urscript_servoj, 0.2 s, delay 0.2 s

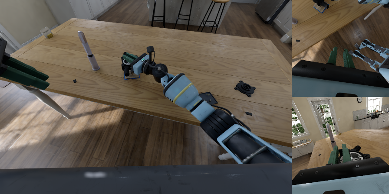R joints 80 5 -48 64 -77 14 -65, 715 89 908, 61 79 3, 79 -61 0, 14. L joints 120 72 -58 128 -70 89 1, 404 256 1048, 21 -37 -91, -87 -50 0, 20. Torso joints 355. Base. Head -1 54. Camera 205 -1 1246, 59 -1 -81, -2 -100 0
servoj([1.3903, 0.0817, -0.8303, 1.1162, -1.3390, 0.2503, -1.1344]) # right
rq_move(223) # right
servoj([2.0953, 1.2508, -1.0095, 2.2395, -1.2185, 1.5561, 0.0156]) # left
rq_move(208) # left
set_torso([0.355])
set_base([0.000, 0.000, 0.0000])
set_head([-0.0183, 0.9430])

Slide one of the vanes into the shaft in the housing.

servoj([1.3734, 0.0645, -0.7877, 1.0920, -1.3154, 0.2817, -1.2004]) # right
rq_move(235) # right
